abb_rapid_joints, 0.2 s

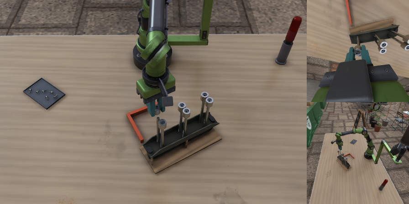R joints -13 25 -15 78 -22 94 120, 460 22 234, 0 0 -100, -50 87 0, 23. Camera 1025 34 956, -63 -2 -78, -1 100 -2
MoveAbsJ [-13.0,24.6,-14.7,77.8,-21.8,93.7,120.3], vmax, fine, tool0;
g_MoveTo 22.8;

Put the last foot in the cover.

MoveAbsJ [-13.1,25.6,-14.5,77.1,-21.4,93.3,120.7], vmax, fine, tool0;
g_MoveTo 13.0;
